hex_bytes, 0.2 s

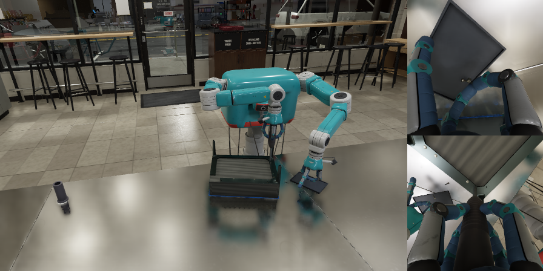R 310 575 1122, 1 100 1, 18 -1 98, 25, tips 0 -19 122, 18 0 122, 0 20 122, -19 0 122. L 475 755 1011, -6 100 -5, 62 0 -78, 0, tips 0 5 110, 75 0 122, 0 -6 111, -82 0 119. Base. Camera 793, -1 45 89, 100 3 0

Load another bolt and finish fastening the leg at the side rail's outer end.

800800800800800800EB58008008008008007F38008008008008008008077CE7DB81078F9A8FFF800800800800800800800800800800800800800800800
